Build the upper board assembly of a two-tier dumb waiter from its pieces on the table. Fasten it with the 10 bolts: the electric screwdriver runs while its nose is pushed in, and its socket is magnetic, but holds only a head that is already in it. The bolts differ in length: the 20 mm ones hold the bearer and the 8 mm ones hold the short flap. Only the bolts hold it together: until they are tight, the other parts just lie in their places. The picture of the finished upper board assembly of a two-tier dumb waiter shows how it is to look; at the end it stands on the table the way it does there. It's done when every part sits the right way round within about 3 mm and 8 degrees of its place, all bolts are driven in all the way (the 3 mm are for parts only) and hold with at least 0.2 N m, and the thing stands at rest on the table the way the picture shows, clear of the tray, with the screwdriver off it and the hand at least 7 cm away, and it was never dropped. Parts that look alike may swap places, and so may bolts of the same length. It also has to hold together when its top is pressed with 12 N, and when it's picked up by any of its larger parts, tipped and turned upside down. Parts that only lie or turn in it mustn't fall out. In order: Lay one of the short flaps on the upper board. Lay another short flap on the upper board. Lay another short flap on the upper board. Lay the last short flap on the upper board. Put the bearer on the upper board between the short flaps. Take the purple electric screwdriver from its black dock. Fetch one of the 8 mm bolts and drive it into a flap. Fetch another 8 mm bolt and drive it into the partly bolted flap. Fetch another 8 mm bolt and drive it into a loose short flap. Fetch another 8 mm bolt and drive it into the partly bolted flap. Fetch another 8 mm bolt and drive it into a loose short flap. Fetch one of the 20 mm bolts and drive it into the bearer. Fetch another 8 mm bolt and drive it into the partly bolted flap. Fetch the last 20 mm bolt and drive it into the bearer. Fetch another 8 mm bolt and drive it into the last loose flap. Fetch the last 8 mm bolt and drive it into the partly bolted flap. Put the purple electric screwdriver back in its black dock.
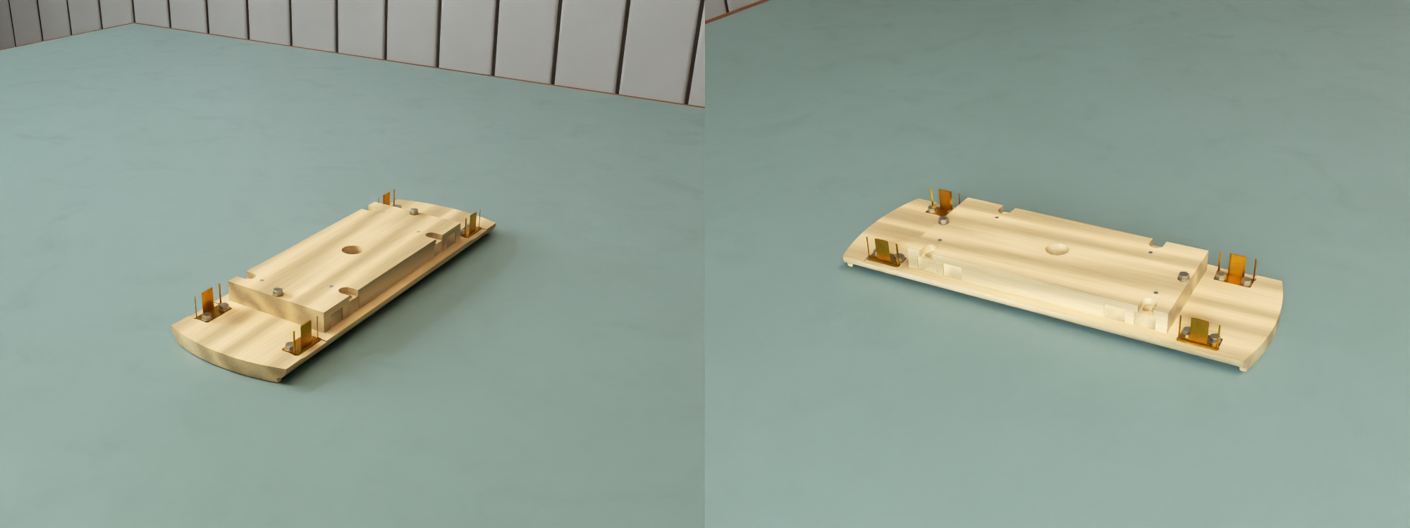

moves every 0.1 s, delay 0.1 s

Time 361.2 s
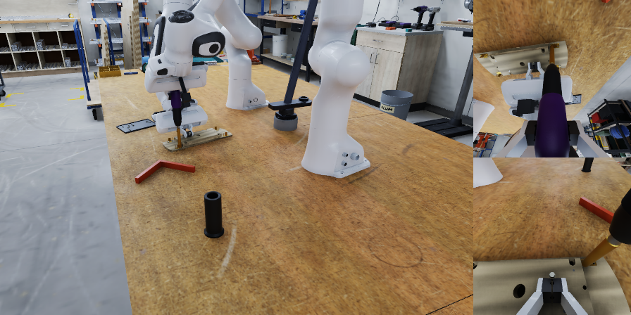C526 R450620542545555429415500447002e453489625 L442580531480590538411500455034e544466502

hold
hold
L500502501
L500501501
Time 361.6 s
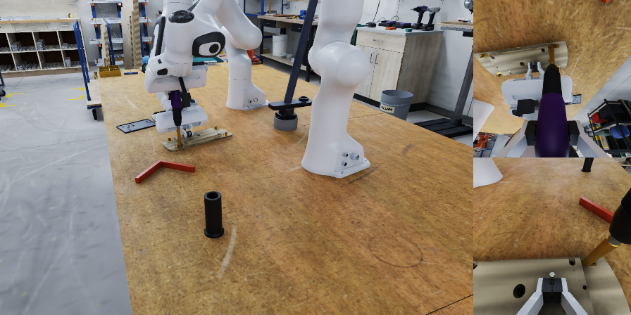C526 R450620542545555429415500447002e453489625 L442580531480590538411500455034e544466502

L500500501
L501499500
hold
L500500500
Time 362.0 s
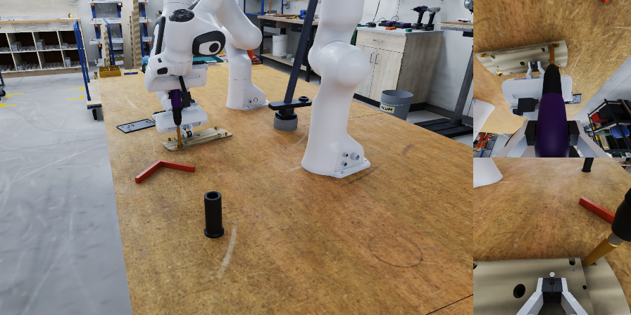C526 R450620542545555429415500447002e453489625 L442580531480590538411499455034e544466502

hold
hold
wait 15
L500499501
L500497501
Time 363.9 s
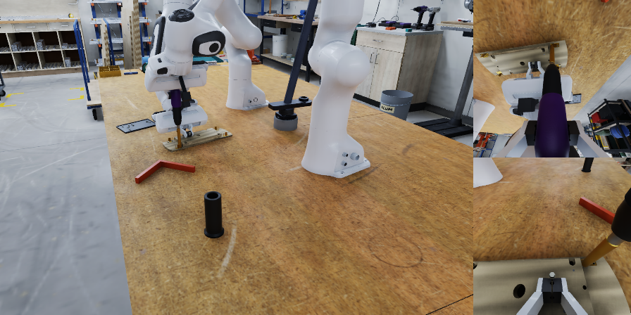C526 R450620542545555429415500447002e453489625 L442580531480590538411499455034e544466502

L500494501
L500489500
R500501501 L500483500
R500498501 L500483499
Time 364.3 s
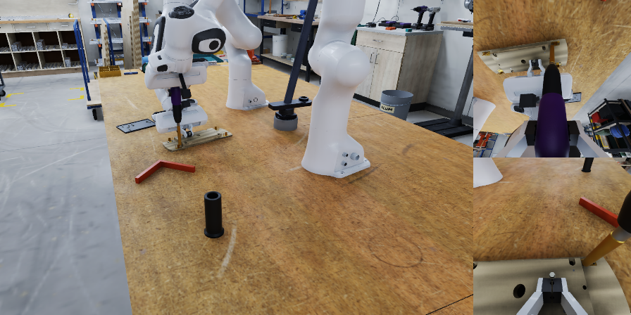C526 R450620542545555429415500447002e453489625 L442575532480590538411499455034e547465502

R500495501 L500485499
R500492502499501500500 L500490499
R500490507498501499500 L500495500
R498489514496502498500
